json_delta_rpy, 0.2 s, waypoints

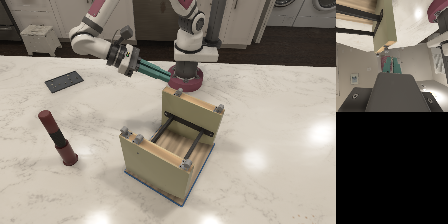R 293 -93 240, -2 90 -44, -98 8 21, 6. Camera 796 -96 610, -69 2 -72, -1 100 4

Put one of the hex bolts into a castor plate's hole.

{"arm": {"position": {"x": 25.9, "y": 44.2, "z": 5.7}, "rotation": {"roll": 6.8, "pitch": -5.3, "yaw": 4.2}, "grip": 0.00}}
